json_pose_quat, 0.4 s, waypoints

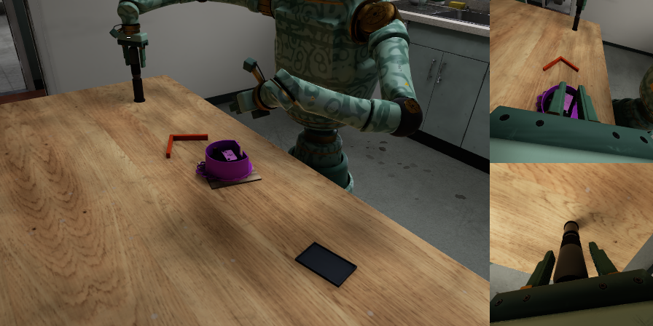R 487 -590 160, 0 0 -100, 58 -82 0, 60. L 478 133 231, 0 -87 -50, -100 0 0, 20. Base. Camera 1035 951 649, -50 -70 -52, -82 57 2
{"right": {"position": [0.487, -0.590, 0.160], "rotation": [0.002, -0.953, -0.302, -0.002], "gripper": 0.060}, "left": {"position": [0.478, 0.133, 0.231], "rotation": [0.353, 0.613, -0.611, 0.355], "gripper": 0.020}, "base": [0.000, 0.000, 0.000]}

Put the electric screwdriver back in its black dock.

{"right": {"position": [0.487, -0.590, 0.214]}, "left": {"position": [0.478, 0.133, 0.230]}}
